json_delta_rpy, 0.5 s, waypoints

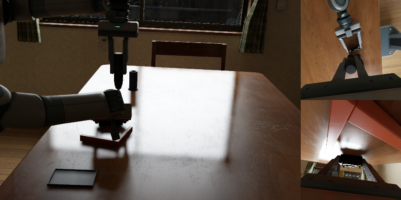R 573 -83 21, -13 84 -53, -99 -16 0, 88. L 596 -69 200, 1 1 -100, -100 3 -1, 31. Base. Camera 748 -1251 490, -3 95 -31, 100 5 4

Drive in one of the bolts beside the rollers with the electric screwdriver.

{"right": {"position": {"x": 0.1, "y": -1.7, "z": 0.0}, "rotation": {"roll": -0.4, "pitch": -0.1, "yaw": 0.9}, "grip": 0.37}, "left": {"position": {"x": -0.8, "y": 0.5, "z": 1.0}, "rotation": {"roll": -0.5, "pitch": 0.1, "yaw": 0.0}, "grip": 0.17}}
